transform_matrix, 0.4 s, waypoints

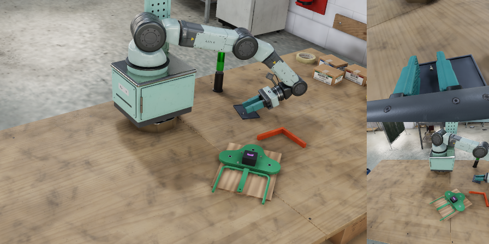R 158 360 798, -34 -85 -40, -93 37 0, 29. Camera 1353 -860 1736, -68 51 -52, 57 82 5
matrix: -0.150 -0.929 -0.340 0.158 -0.372 0.371 -0.851 0.360 0.916 -0.001 -0.401 0.798; gripper: 0.029

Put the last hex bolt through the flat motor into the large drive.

matrix: -0.141 -0.930 -0.339 0.157 -0.354 0.367 -0.860 0.360 0.924 -0.001 -0.381 0.795
